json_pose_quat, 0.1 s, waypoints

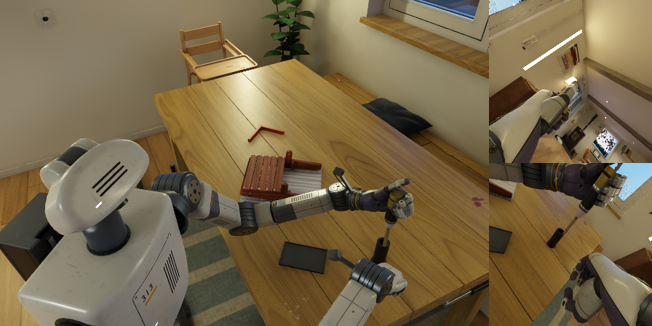R 579 235 153, 0 1 -100, 50 87 0, 7, tips 18 31 107, 18 62 107, 6 44 74, -10 40 66, -22 39 59. L 615 369 323, 37 -90 24, -83 -43 -34, 0, tips 69 -93 80, 22 -48 85, 5 -40 79, -11 -41 78, -29 -44 74. Base. Camera 454 -347 1037, -26 73 -63, 96 28 -7
{"right": {"position": [0.579, 0.235, 0.153], "rotation": [0.001, -0.258, -0.966, -0.003], "gripper": 0.007, "thumb": [0.018, 0.031, 0.107], "index": [0.018, 0.062, 0.107], "middle": [0.006, 0.044, 0.074], "ring": [-0.010, 0.040, 0.066], "little": [-0.022, 0.039, 0.059]}, "left": {"position": [0.615, 0.369, 0.323], "rotation": [0.313, 0.443, -0.430, 0.722], "gripper": 0.000, "thumb": [0.069, -0.093, 0.080], "index": [0.022, -0.048, 0.085], "middle": [0.005, -0.040, 0.079], "ring": [-0.011, -0.041, 0.078], "little": [-0.029, -0.044, 0.074]}, "base": [0.000, 0.000, 0.000]}

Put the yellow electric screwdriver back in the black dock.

{"right": {"position": [0.578, 0.234, 0.152], "rotation": [0.002, -0.259, -0.966, -0.004], "little": [-0.021, 0.039, 0.059]}, "left": {"position": [0.620, 0.396, 0.322], "rotation": [0.291, 0.456, -0.416, 0.731], "thumb": [0.065, -0.095, 0.080], "index": [0.022, -0.047, 0.083], "middle": [0.005, -0.042, 0.074], "ring": [-0.011, -0.042, 0.075], "little": [-0.029, -0.044, 0.072]}}
